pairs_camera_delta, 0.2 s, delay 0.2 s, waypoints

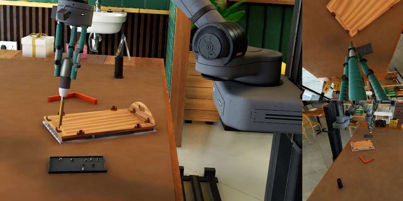R -241 -80 1350, -17 98 13, 84 7 54, 37. Base. Camera 528, 6 -96 -28

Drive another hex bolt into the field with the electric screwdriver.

position x=-26 y=-5 z=+29 rotation rx=+5.7 ry=+1.2 rz=-3.1 grip=-17 | base forward=+0 left=+0 turn_left=+0.0
